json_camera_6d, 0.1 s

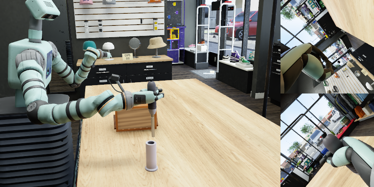R 67 -15 971, 58 -31 75, 81 18 -55, 0, tips 11 48 97, 18 24 96, 5 36 64. L -237 -257 1890, -16 -9 98, -99 7 -15, 0, tips 15 -34 90, 16 -43 91, 5 -36 59. Base. Camera 543, -3 -96 -27
{"right": {"position": [0.067, -0.015, 0.971], "rotation": [-0.032, -0.934, -0.357, 0.812, 0.184, -0.553], "gripper": 0.000, "thumb": [0.011, 0.048, 0.097], "index": [0.018, 0.024, 0.096], "middle": [0.005, 0.036, 0.064]}, "left": {"position": [-0.237, -0.257, 1.890], "rotation": [0.056, 0.994, 0.097, -0.985, 0.071, -0.155], "gripper": 0.000, "thumb": [0.015, -0.034, 0.090], "index": [0.016, -0.043, 0.091], "middle": [0.005, -0.036, 0.059]}, "base": [0.000, 0.000, 0.000]}

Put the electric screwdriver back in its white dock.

{"right": {"position": [0.068, -0.007, 0.973], "rotation": [-0.023, -0.936, -0.350, 0.807, 0.190, -0.560], "gripper": 0.000, "thumb": [0.018, 0.058, 0.092], "index": [0.020, 0.018, 0.091], "middle": [0.005, 0.035, 0.061]}, "left": {"position": [-0.237, -0.257, 1.891], "rotation": [0.057, 0.994, 0.096, -0.985, 0.071, -0.155], "gripper": 0.000, "thumb": [0.015, -0.036, 0.089], "index": [0.015, -0.043, 0.091], "middle": [0.005, -0.036, 0.059]}, "base": [0.000, 0.000, 0.000]}
